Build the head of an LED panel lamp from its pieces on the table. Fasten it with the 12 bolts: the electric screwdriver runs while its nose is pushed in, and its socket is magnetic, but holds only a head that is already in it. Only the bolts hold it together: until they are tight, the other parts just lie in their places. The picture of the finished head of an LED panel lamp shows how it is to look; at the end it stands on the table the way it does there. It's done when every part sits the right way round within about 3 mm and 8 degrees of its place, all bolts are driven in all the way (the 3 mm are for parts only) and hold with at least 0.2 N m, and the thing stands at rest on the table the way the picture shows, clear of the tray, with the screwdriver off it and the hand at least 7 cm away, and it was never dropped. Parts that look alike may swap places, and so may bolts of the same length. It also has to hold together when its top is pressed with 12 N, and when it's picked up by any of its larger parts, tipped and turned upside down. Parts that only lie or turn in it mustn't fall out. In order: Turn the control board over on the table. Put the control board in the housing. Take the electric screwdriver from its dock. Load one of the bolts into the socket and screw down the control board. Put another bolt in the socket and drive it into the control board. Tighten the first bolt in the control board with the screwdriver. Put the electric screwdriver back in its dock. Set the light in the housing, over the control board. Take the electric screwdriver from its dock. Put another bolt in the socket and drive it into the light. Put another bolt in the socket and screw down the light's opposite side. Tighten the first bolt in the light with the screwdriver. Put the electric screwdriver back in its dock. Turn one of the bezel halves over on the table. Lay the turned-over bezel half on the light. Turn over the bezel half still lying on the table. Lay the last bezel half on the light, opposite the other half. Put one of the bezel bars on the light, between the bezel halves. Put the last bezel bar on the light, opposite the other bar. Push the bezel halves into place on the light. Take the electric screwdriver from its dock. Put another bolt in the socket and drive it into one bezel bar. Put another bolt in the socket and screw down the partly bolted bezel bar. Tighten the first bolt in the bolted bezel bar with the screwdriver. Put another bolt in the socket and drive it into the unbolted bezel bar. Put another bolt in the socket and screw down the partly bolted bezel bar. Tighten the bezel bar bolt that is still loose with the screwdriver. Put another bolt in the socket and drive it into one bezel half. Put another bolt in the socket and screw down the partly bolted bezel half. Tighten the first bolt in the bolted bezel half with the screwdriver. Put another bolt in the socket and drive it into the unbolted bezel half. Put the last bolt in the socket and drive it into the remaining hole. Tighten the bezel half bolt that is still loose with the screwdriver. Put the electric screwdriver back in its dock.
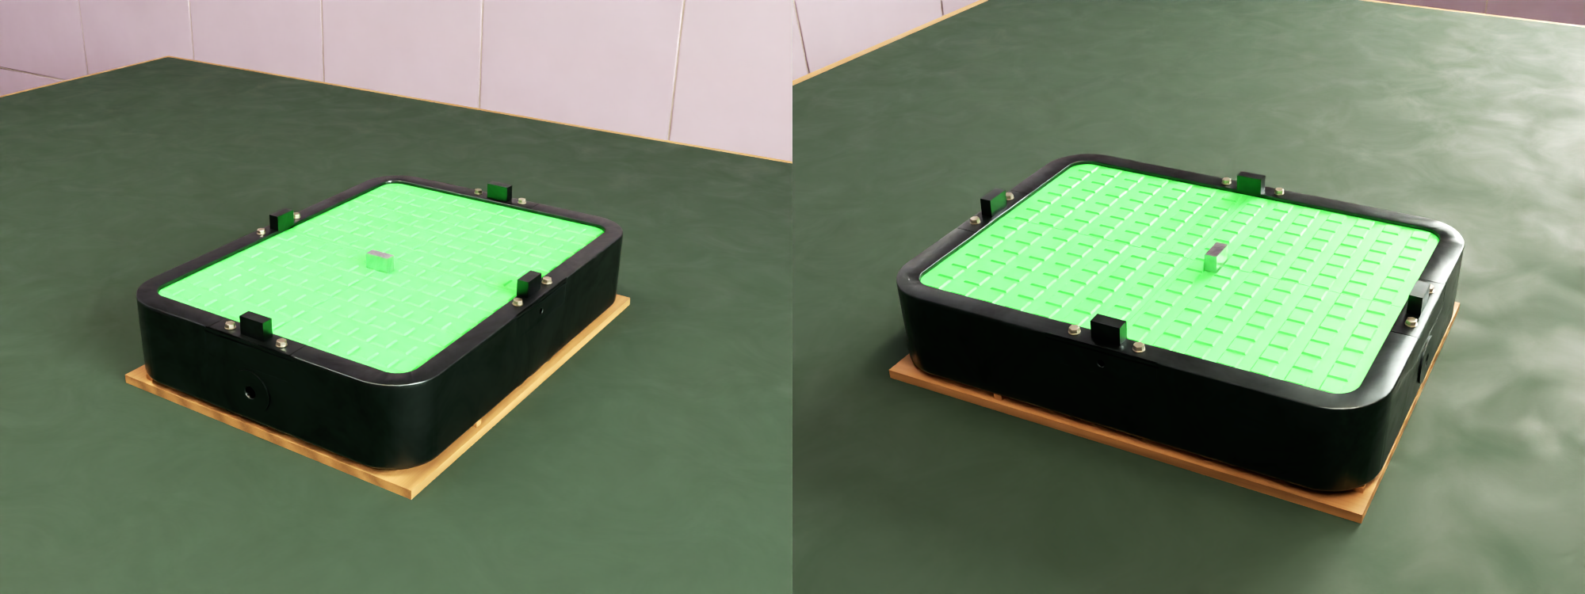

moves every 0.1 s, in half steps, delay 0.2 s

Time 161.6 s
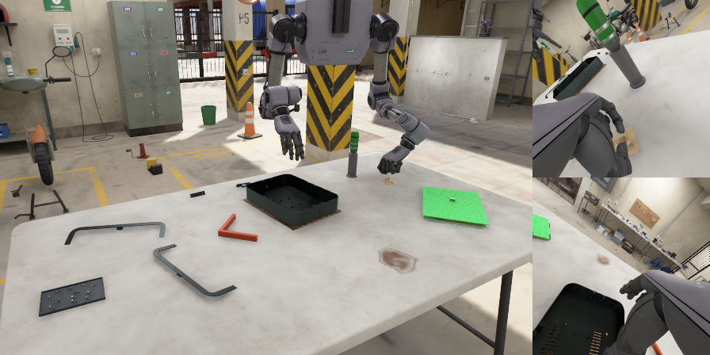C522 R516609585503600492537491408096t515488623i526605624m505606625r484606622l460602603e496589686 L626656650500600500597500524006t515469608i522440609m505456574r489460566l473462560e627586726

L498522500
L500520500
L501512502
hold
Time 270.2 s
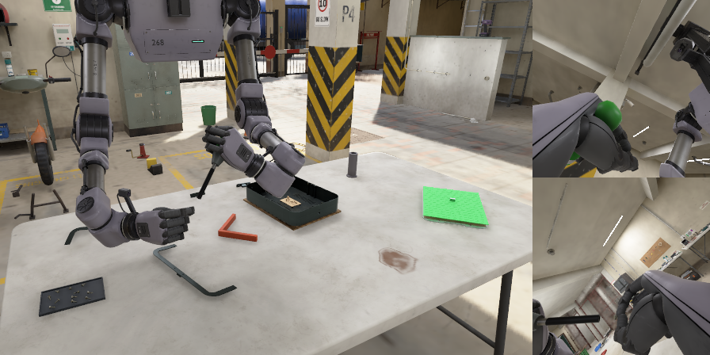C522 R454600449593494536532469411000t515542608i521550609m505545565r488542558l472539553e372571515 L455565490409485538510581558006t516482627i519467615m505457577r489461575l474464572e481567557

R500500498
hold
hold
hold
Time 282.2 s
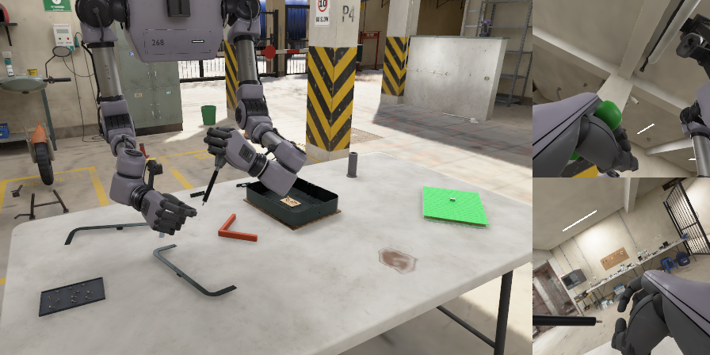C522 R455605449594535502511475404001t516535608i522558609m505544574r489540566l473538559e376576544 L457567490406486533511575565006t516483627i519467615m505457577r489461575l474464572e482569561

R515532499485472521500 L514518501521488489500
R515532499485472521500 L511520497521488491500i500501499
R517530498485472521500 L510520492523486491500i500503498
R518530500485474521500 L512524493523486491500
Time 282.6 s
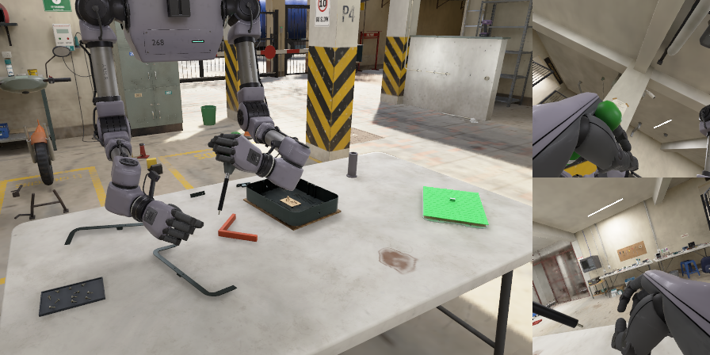C522 R458613449585550515534468412001t516535608i522558609m505544574r489540566l473538559e378576535 L459571489403489522511563577006t516483627i519466616m505457577r489461575l474464572e483572569

R518532500485474521500 L512528493524486494500i500501499
R520532503485472521500 L515530489526486494500
R518530502485472521500 L513532487526486494500
R518530500485472521500 L512534484526486494500
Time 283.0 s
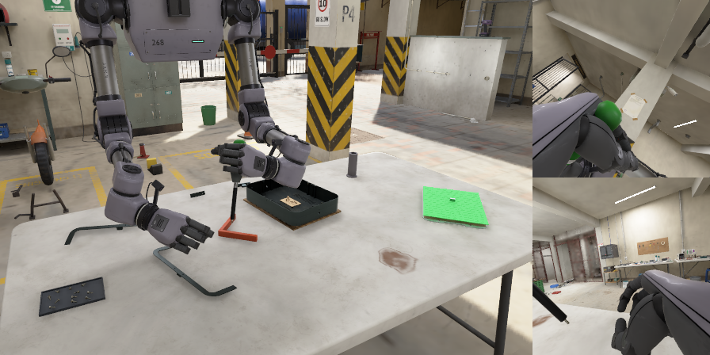C522 R462620450573564524556465425001t516535608i522558609m505544574r489540566l473538559e383574526 L462577487401491510505547588006t516483627i519467615m505457577r489461575l474464572e483574575

R518530502485472521500 L509536482528486496500
R518530502485474521500 L510538478528486496500
R518532500485474521500 L512538478528486496500
R518532500485474521500 L511538480526488496500
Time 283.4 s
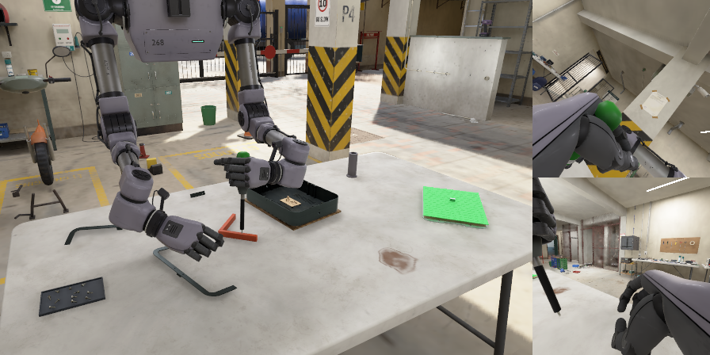C522 R465627451556577529574467442001t516535608i522558609m505544574r489540566l473538559e390570518 L464585482400492499497528596006t516482627i519467615m505457577r489461575l474464572e482574577

R516528500485476519500 L509534482524488495500
R515522499488482516500 L506528483517490496500
R510516500491486510500 L505520489513494497500
L503510495507496498500
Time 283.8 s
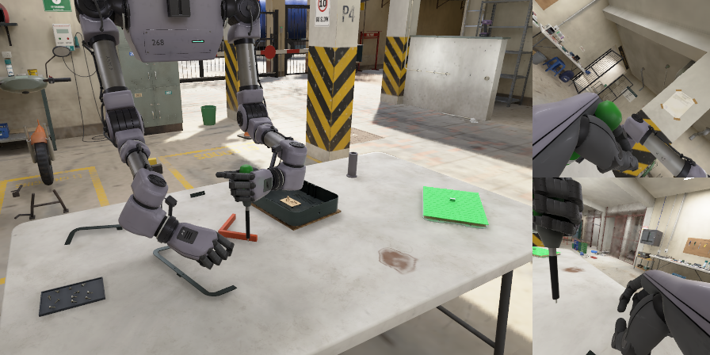C522 R468634451541587529587473459001t516535608i522558609m505544574r489540566l473538559e397565511 L466593478401495489489511599006t516482627i519467615m505457577r489461575l474464572e481575578

R502502500497498503500
R500500500500500502500
L502498500500500498500
hold
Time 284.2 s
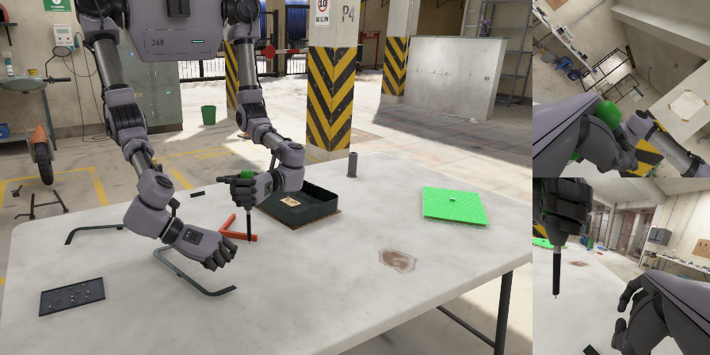C522 R469635451537588528589475462001t516535608i522558609m505544574r489540566l473538559e399564510 L466594477401495488487508599006t516482627i519467615m505457577r489461575l474464572e480575578

R500500500
L500500500
hold
hold
hold
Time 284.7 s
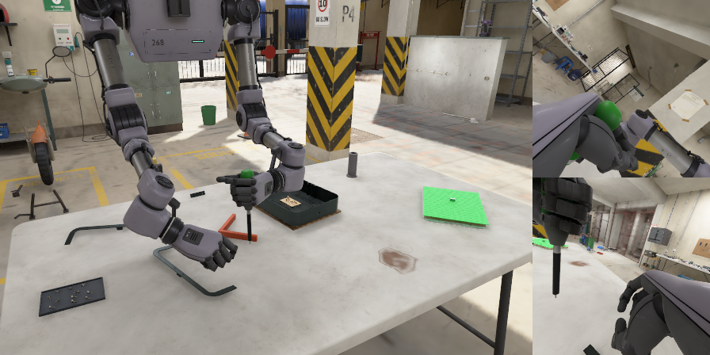C522 R469635451537588528589475462001t516535608i522558609m505544574r489540566l473538559e399564510 L467594477401496488487508599006t516482627i519466616m505457577r489461575l474464572e480575578

Li500500501
hold
Li500501499
Lt500494500i500503498
B498502500
Li500501500 B494506500
Li500501499 B487513500
L501500502 B479520500
B473527500
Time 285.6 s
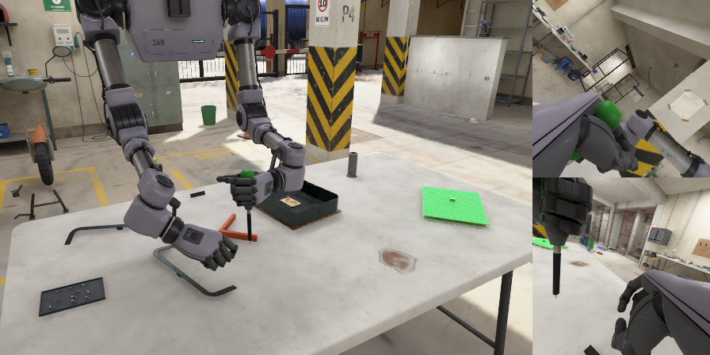C522 R469635453537588528589475462001t516535608i522558609m505544574r489540566l473538559e400564513 L467594479401496488487509599006t516483627i519466616m505457577r489461575l474464572e482575581

B467533500
B461538500
B457542500
B455545500
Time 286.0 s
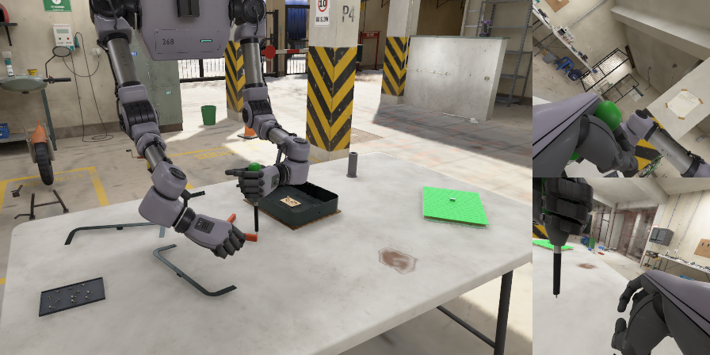C522 R475635469537588528589475462001t516535608i522558609m505544574r489540566l473538559e406564531 L473594495401496488487509599006t516483627i519467615m505457577r489461575l474464572e488575599

B453547500
B450549500
B450549500
B452547500
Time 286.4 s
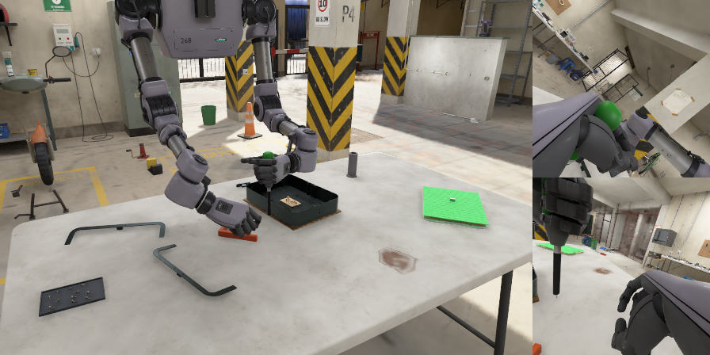C522 R484635496537588528589475462001t516535608i522558609m505544574r489540566l473538559e415564558 L482594522401496488487508599006t516483627i519467615m505457577r489461575l474464572e497575626

B453546500
B456543500
B459540500
B464536500
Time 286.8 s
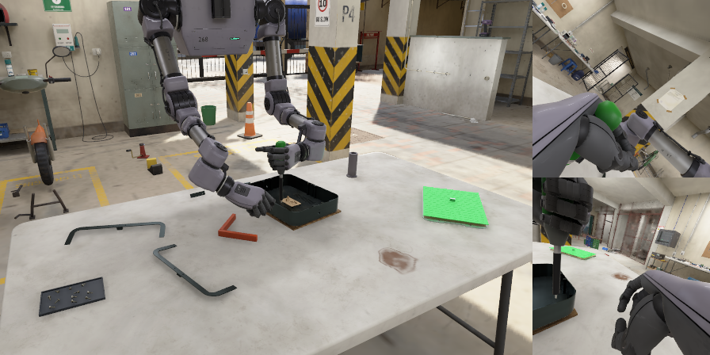C522 R494635523537588528589475462001t516535608i522558609m505544574r489540566l473538559e424564585 L491594550401496488487508599006t516483627i519467615m505457577r489461575l474464572e506575653

B471529500
B477522500
B484516500
B491509500
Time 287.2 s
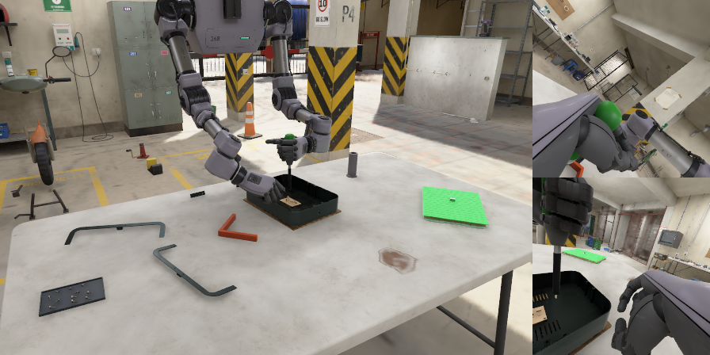C522 R500635543537588528589475462001t516535608i522558609m505544574r489540566l473538559e431564603 L498594569401496488487508599006t516483627i519467615m505457577r489461575l474464572e512575671

hold
hold
hold
Li500500501
